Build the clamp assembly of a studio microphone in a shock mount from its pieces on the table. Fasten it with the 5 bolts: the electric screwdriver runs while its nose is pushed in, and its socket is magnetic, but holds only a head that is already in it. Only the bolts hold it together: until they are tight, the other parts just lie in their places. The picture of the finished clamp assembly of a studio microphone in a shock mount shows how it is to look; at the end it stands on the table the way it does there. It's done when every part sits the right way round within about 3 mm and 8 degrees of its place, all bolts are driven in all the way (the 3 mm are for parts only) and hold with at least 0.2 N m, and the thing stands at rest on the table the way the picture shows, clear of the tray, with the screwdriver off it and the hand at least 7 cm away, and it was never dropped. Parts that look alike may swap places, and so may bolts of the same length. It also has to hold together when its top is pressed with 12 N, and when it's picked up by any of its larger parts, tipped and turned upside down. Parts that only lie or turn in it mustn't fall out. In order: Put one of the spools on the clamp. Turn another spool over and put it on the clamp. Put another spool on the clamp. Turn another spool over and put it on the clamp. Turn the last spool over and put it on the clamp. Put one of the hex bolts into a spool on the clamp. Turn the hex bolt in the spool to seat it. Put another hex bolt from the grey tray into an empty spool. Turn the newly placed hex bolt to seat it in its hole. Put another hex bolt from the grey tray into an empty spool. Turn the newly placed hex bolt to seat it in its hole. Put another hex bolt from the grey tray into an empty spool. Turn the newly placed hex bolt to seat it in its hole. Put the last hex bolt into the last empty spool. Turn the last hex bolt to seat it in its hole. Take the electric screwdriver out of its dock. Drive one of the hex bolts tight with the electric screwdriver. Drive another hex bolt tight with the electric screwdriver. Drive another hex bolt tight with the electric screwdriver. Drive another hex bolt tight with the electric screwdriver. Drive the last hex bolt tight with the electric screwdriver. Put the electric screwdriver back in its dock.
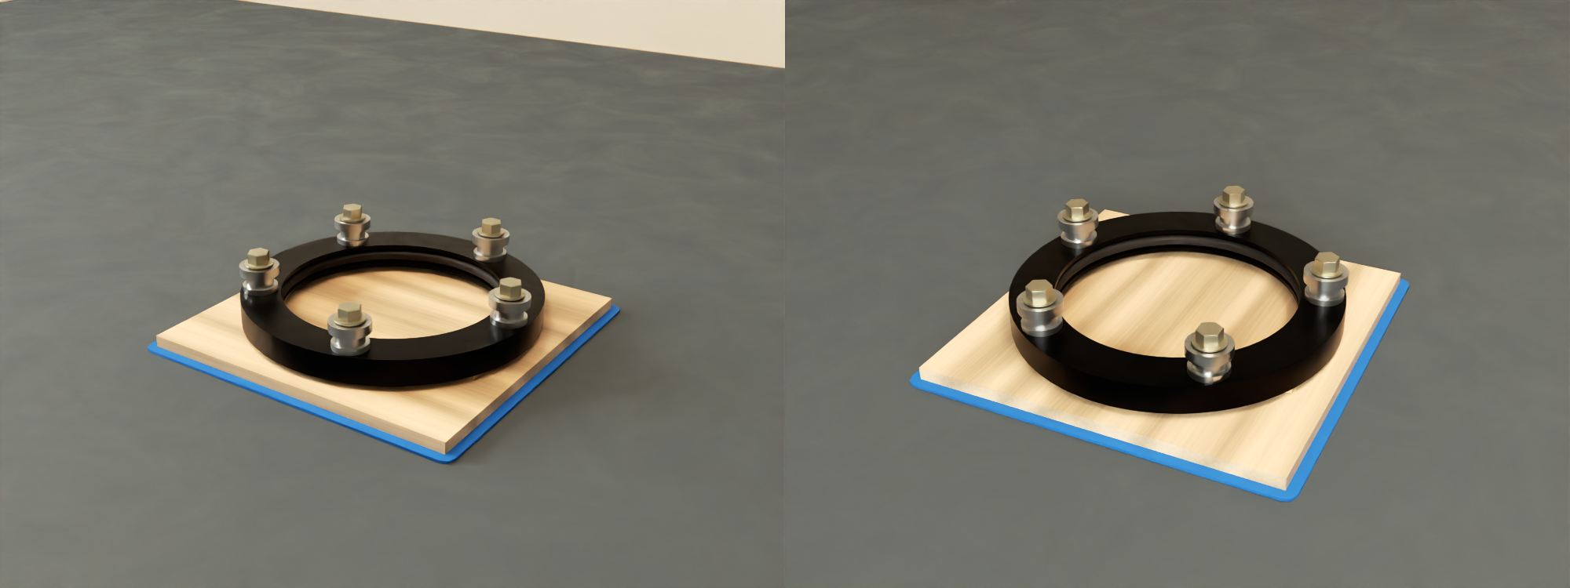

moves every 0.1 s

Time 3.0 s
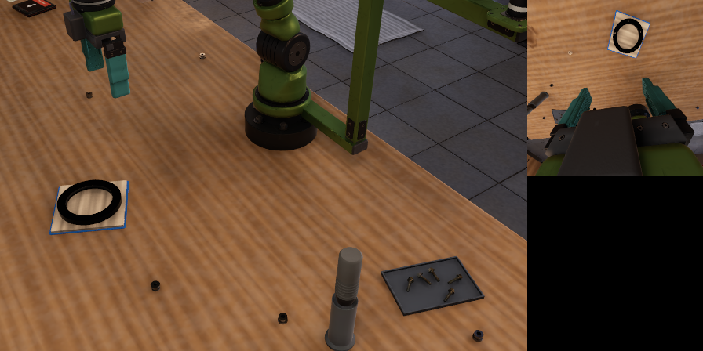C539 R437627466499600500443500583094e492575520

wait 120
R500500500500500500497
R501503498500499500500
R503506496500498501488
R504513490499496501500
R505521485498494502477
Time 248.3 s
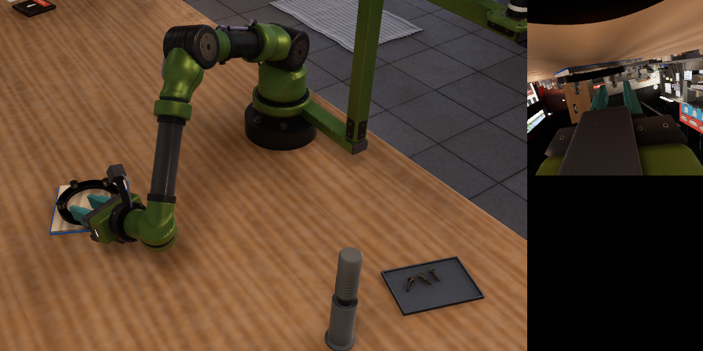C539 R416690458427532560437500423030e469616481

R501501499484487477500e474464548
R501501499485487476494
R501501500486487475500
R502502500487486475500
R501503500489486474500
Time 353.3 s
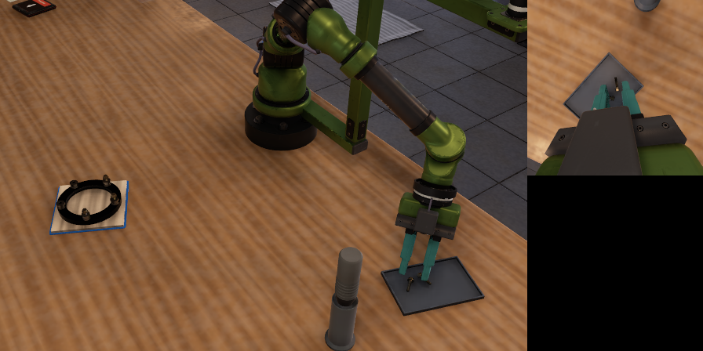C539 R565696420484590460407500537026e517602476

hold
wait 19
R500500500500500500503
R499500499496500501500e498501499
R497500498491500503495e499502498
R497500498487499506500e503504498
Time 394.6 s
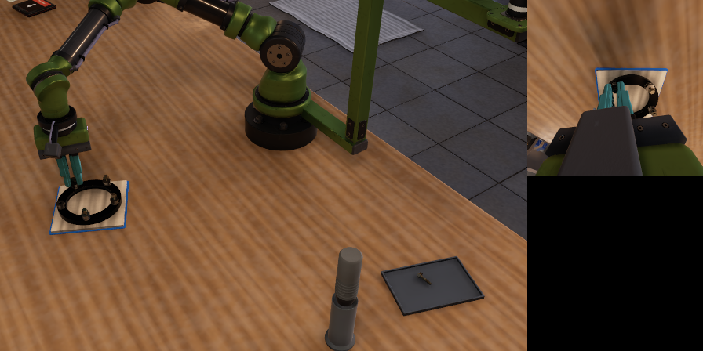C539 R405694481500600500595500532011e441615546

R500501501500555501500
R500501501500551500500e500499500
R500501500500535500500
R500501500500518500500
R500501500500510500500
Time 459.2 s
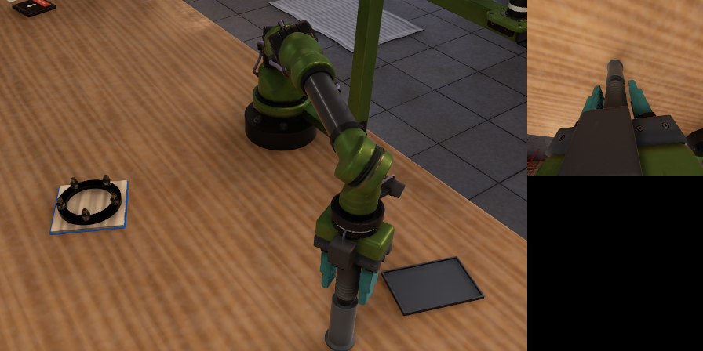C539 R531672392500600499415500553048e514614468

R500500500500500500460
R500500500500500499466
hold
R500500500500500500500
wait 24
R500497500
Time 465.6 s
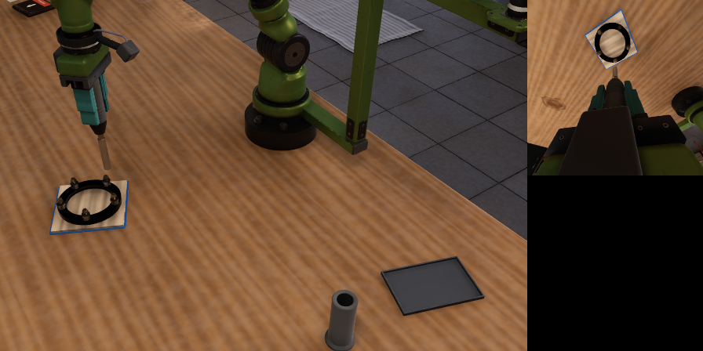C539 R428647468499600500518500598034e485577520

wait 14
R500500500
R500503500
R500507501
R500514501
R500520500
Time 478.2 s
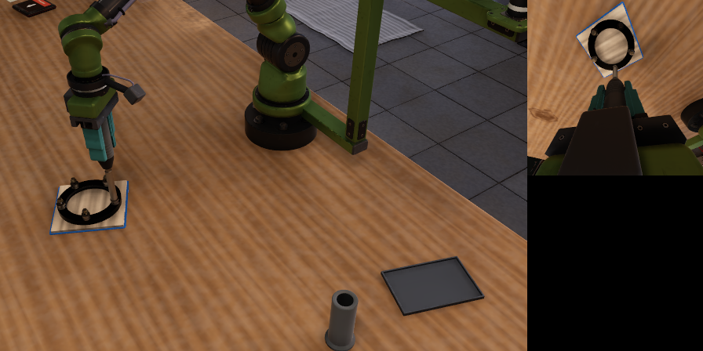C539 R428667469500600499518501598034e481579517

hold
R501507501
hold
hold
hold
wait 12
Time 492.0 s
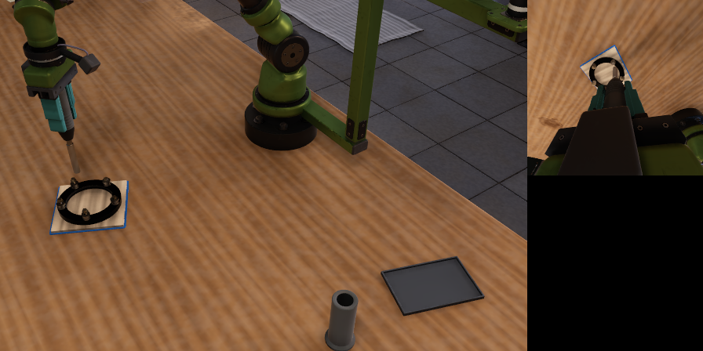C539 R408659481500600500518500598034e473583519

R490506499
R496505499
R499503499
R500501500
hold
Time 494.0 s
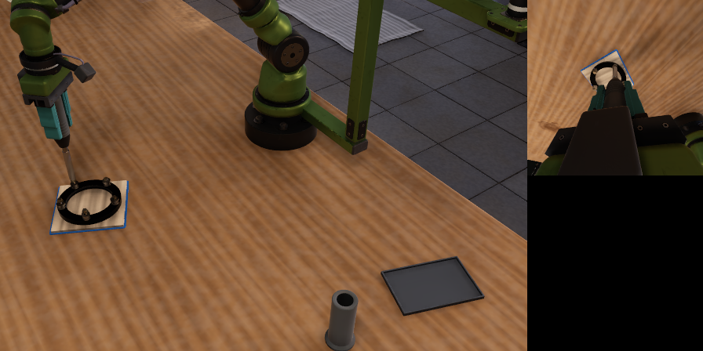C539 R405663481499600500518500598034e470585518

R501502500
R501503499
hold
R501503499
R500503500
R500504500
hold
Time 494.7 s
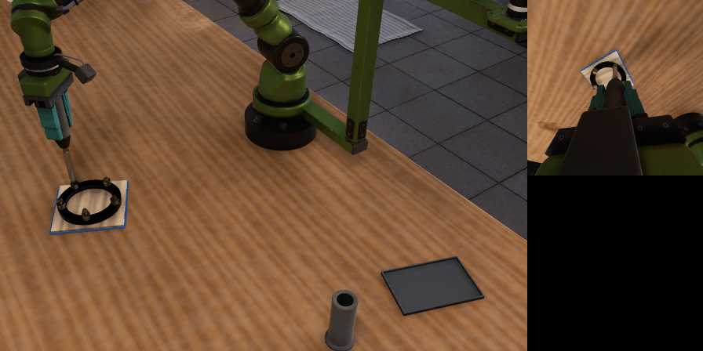C539 R405663481499600500518500598034e470585518

R500504500
hold
hold
hold
R500504500
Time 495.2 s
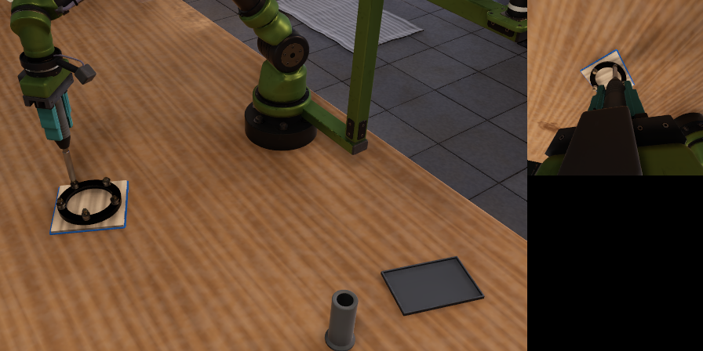C539 R405664481499600500518500598034e470585518

hold
R500504500
R500502500
hold
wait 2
R500502501
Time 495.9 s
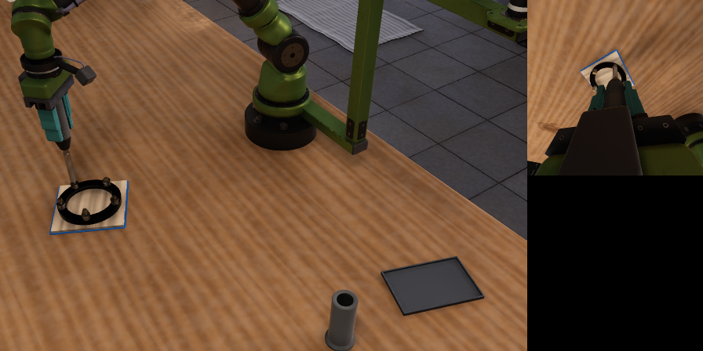C539 R405664481499600500518500598034e470585518

R500503501
R500503500
hold
R500503500
hold
hold
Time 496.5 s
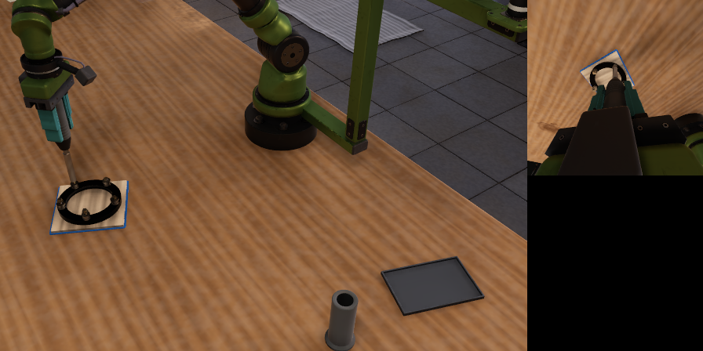C539 R405665481499600500518500598034e470585518

R500504500
hold
R500504500
hold
R500504500
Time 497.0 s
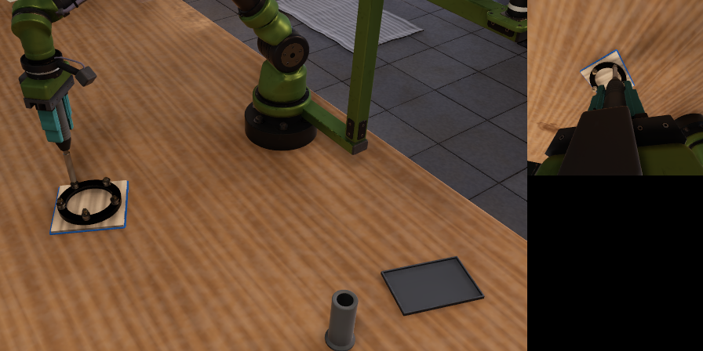C539 R405665481499600500518500598034e470585518

hold
R500504500
hold
R500504500
hold
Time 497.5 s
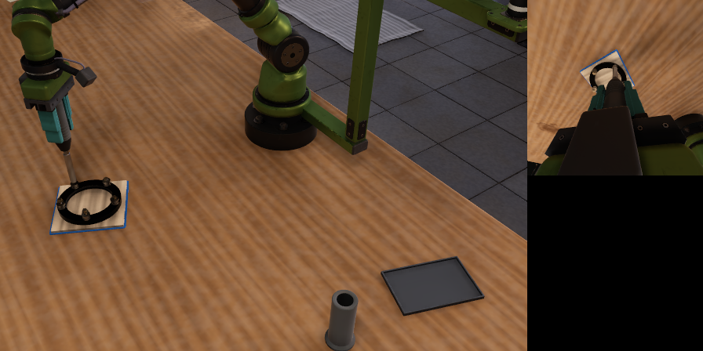C539 R405665481499600500518500598034e470585518

R500504500
hold
R500504500
R500504501
R500505501
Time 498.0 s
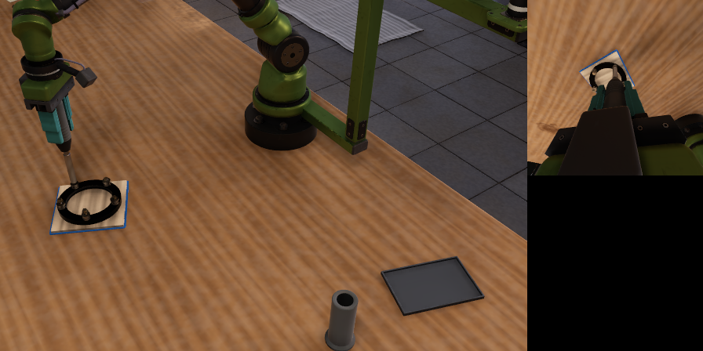C539 R405666481499600500518500598034e470585518

hold
R500505500
hold
hold
R500505500
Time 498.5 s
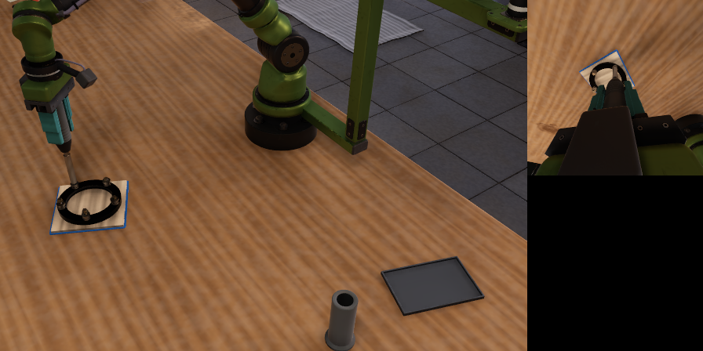C539 R405666481499600500518500598034e470586518

hold
hold
hold
hold
hold
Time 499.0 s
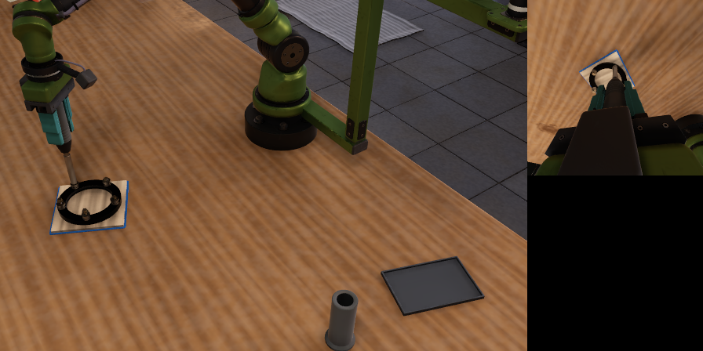C539 R405666481499600500518500598034e470586518

R500505500
hold
R500505501
hold
hold
hold
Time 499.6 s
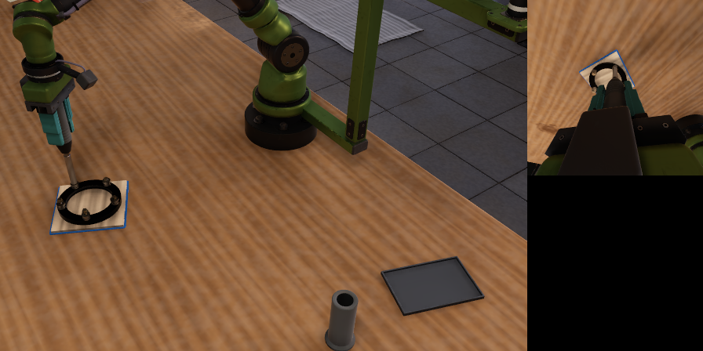C539 R405666481499600500518500598034e470586518

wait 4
R500499500
R502486500
R502479499
R500480495
R497488488
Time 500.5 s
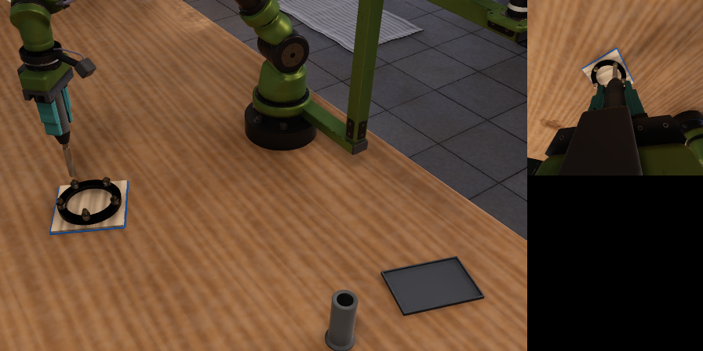C539 R405660480499600500518500598034e471585518

R496492478
R495495471
R494501472
R495506478
R496507487
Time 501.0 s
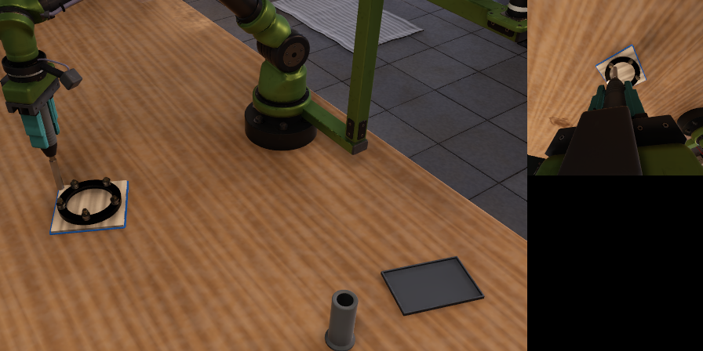C539 R403659467499600500518500598034e466591511

R498507494
R499504498
R500502499
hold
hold
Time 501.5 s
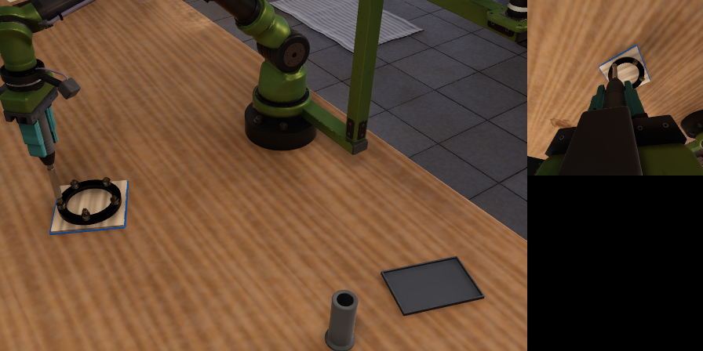C539 R402662466499600500518500598034e465592510

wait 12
R501501499
R501503499
R500503499e497501503
R499502500
R499501501
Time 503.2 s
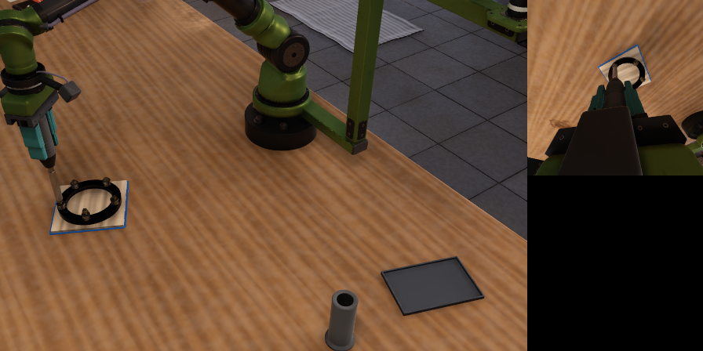C539 R402663465499600500518500598034e464592510

R500502500
R500503500
hold
R500503500
hold
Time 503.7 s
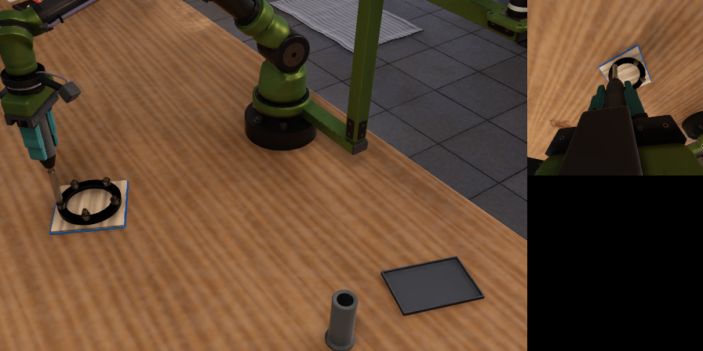C539 R402663465499600500518500598034e464593510

R500503500
hold
R500504500
hold
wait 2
R500501500
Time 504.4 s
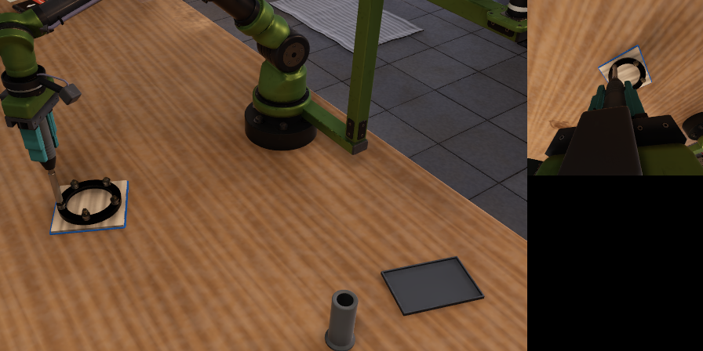C539 R402664465499600500518500598034e464593510

R500502500
hold
R500503500
hold
hold
R501503500
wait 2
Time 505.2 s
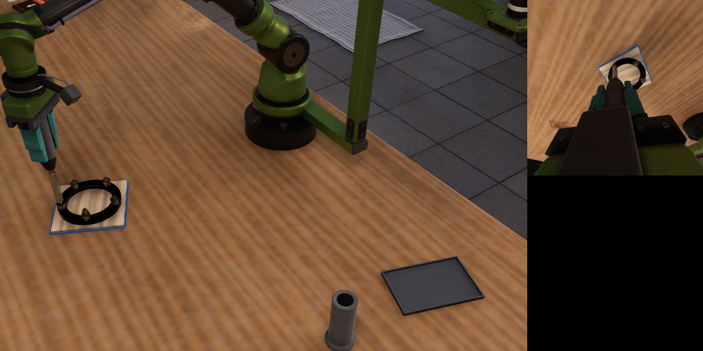C539 R402664465499600500518500598034e464593510

hold
R500503500
R500504500
hold
hold
hold
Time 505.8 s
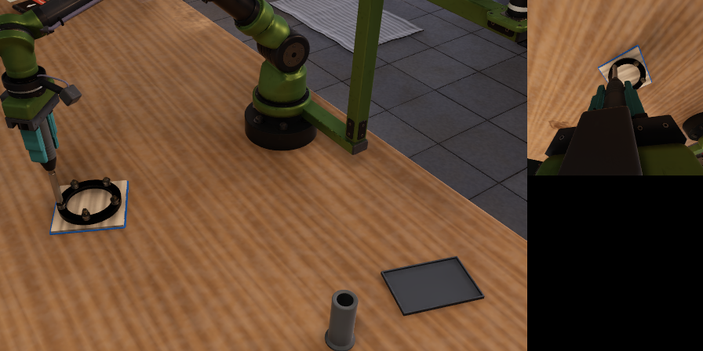C539 R402665465499600500518500598034e464593510

R501504500
hold
R501504500
hold
R500504500
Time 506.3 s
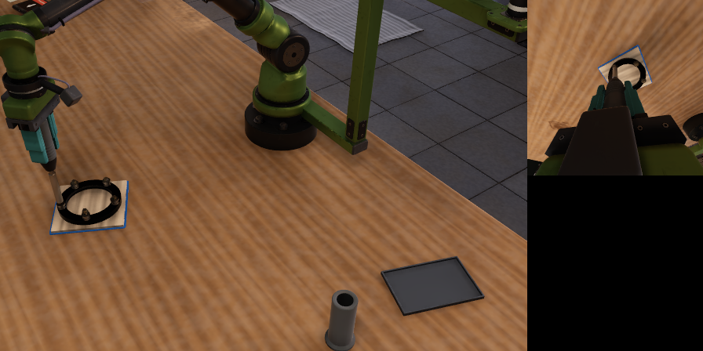C539 R402665465499600500518500598034e464593510

R500504500
R500504500
R500504500
R500504500
R500505500
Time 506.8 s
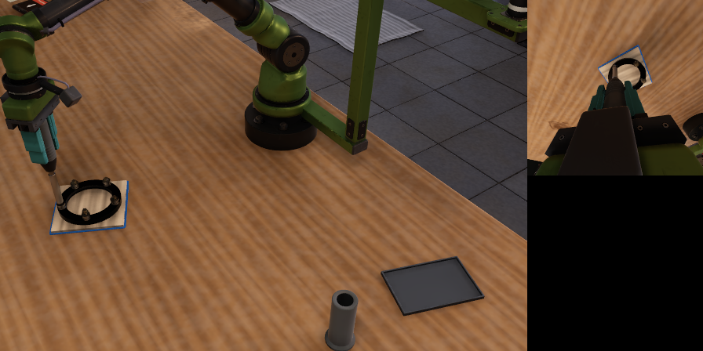C539 R402665465499600500518500598034e464593510

hold
hold
hold
R500504499
hold
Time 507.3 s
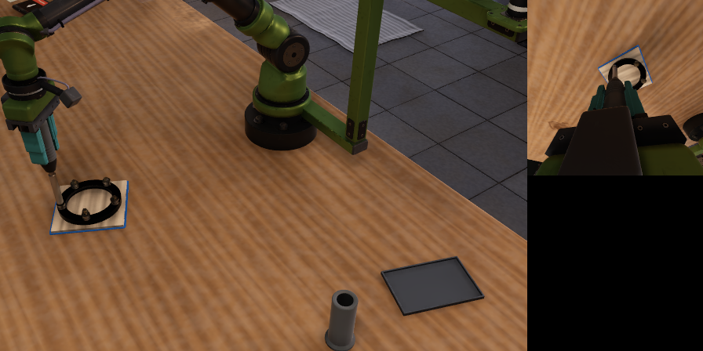C539 R402666465499600500518500598034e464593510

R501505500
hold
hold
hold
hold
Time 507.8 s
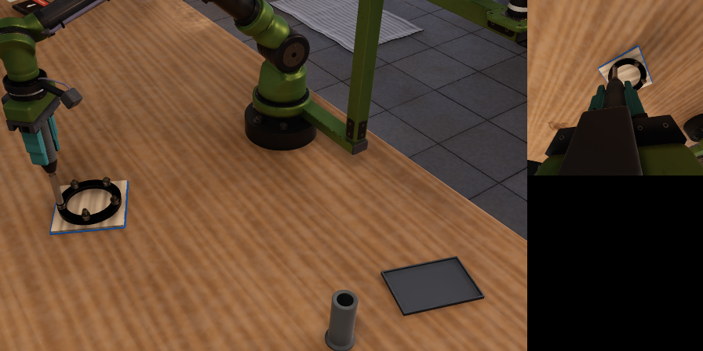C539 R402666465499600500518500598034e464593510

R500504500
hold
R500505500
hold
hold
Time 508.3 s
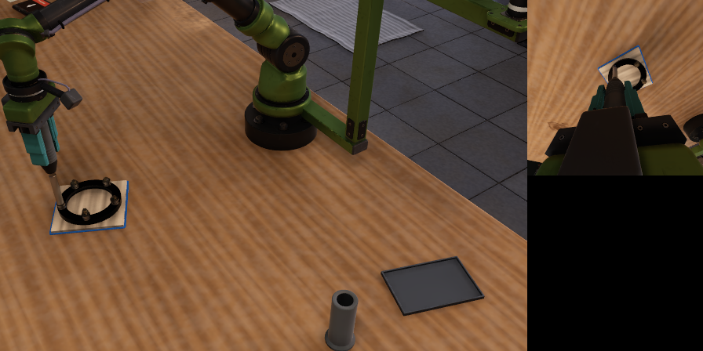C539 R402666465499600500518500598034e464593510

R500505500
hold
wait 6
R501504500
R501495500
R500482500
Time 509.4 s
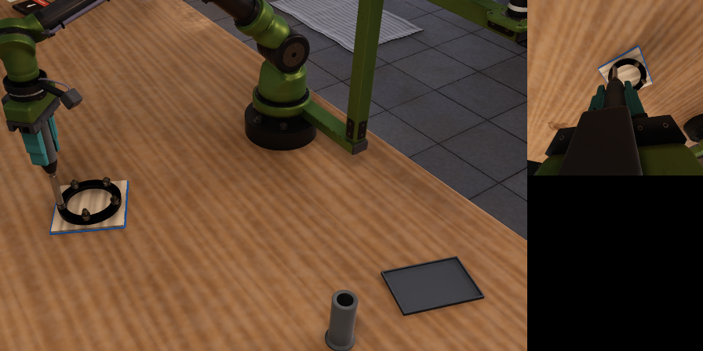C539 R402666465499600500518500598034e464593510

R503480499
R506484497
R514490492
R522490488
R526494486
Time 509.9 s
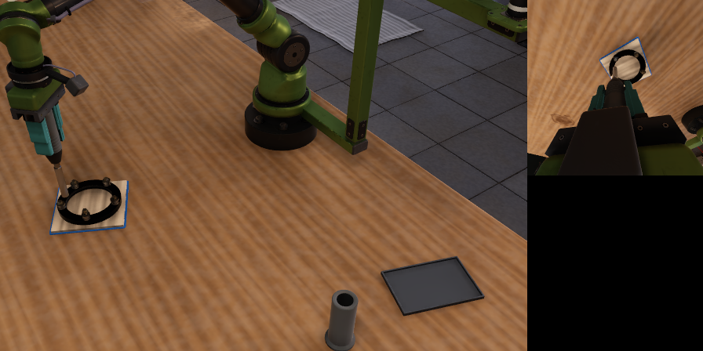C539 R408658462499600500518500598034e469589510

R525501486
R519505489
R511507494
R504506498
R501504499
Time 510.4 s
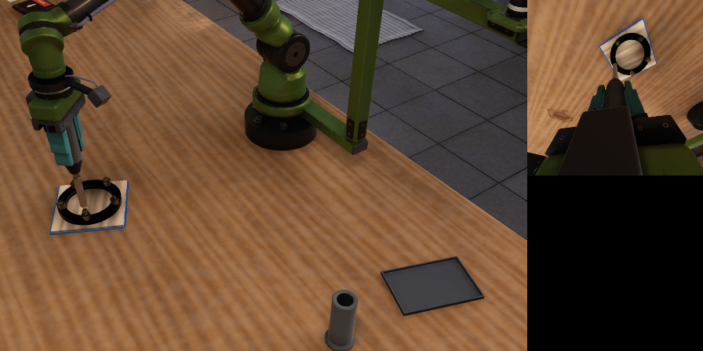C539 R416661458499600500518500598034e472587509

hold
hold
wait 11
R500500501
R499502501
R499504501
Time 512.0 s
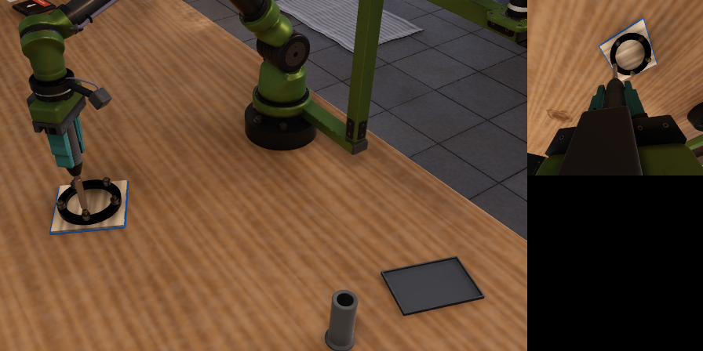C539 R417662458499600500518500598034e472587509

R499504501
R499502500
R499502500
R500502500
R500503501
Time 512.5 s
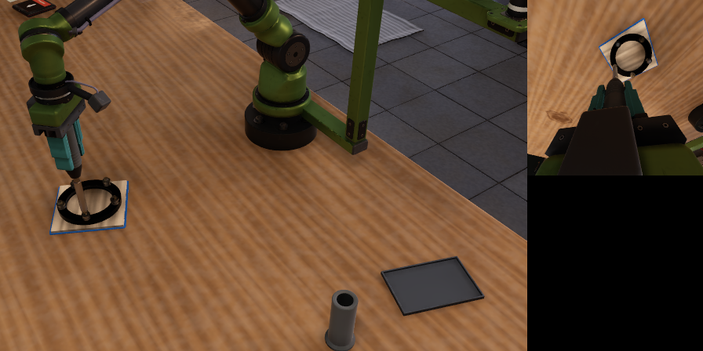C539 R416663458499600500518501598034e472588509

hold
R500503501
R500503500
hold
hold
R500504501
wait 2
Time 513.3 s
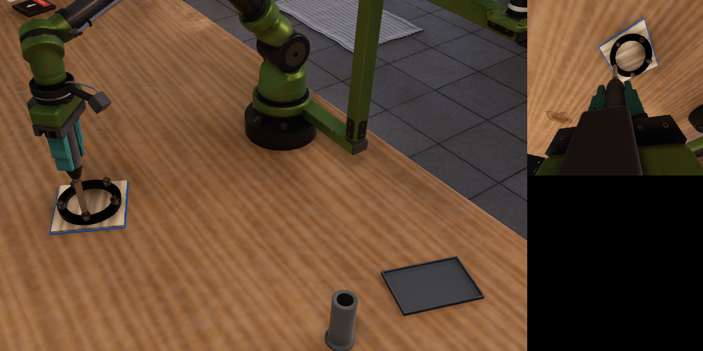C539 R416664458500600499518501598034e472588509

R500504500
hold
R500502501
hold
R500503500
hold
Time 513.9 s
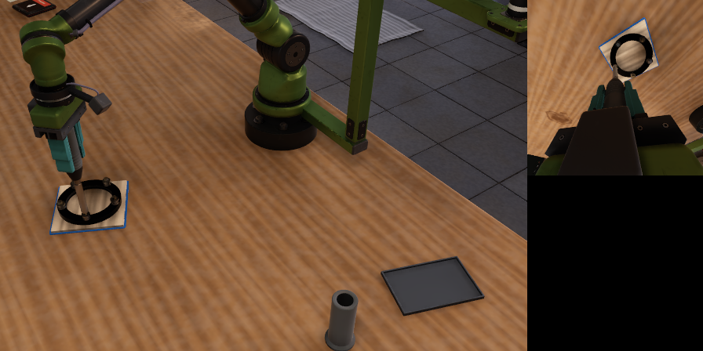C539 R416664458499600499518501598034e472588509

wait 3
R500503501
hold
hold
R500503501
R499504501
hold
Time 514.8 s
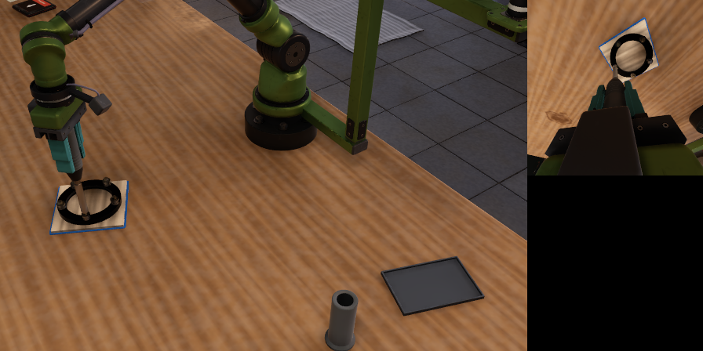C539 R416665458499600499518501598034e472588509

R500504501
R500505501
hold
R500504500
R500504501
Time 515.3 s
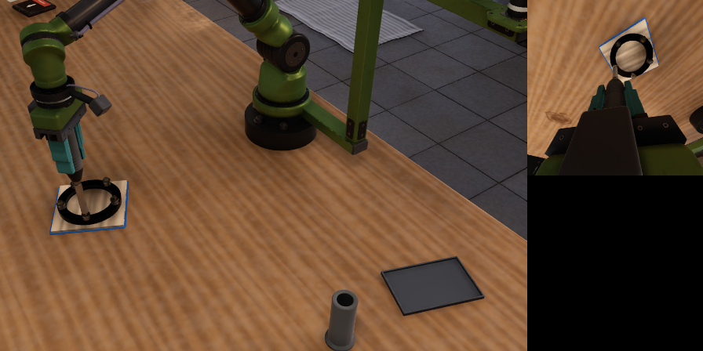C539 R416665458500600499518501598034e471588509

hold
R500504501
hold
R500504500
hold
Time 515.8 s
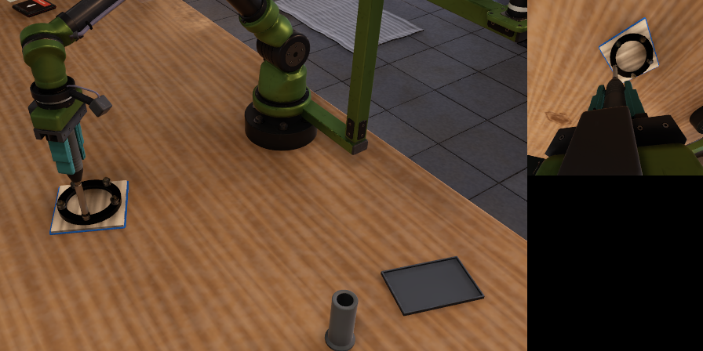C539 R416665458500600499518501598034e471588509

R500504501
hold
hold
hold
R501504501
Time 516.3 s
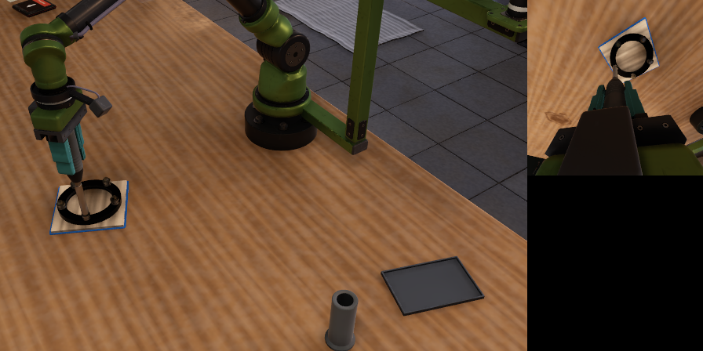C539 R416666458499600499518501598034e471588509

hold
R501504500
R500505500
hold
hold
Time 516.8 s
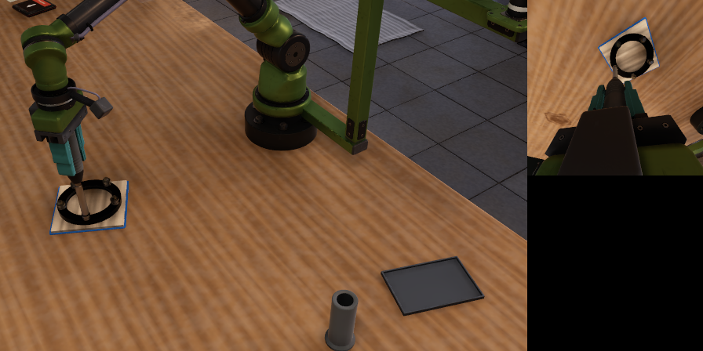C539 R416666458499600500518501598034e471588509

R500504501
hold
R499504501
hold
R500505501
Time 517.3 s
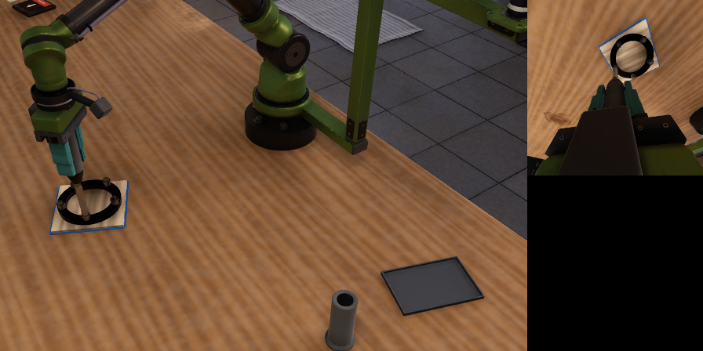C539 R416666458500600500517501599034e471588509

hold
hold
hold
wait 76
R500499501
R499487501
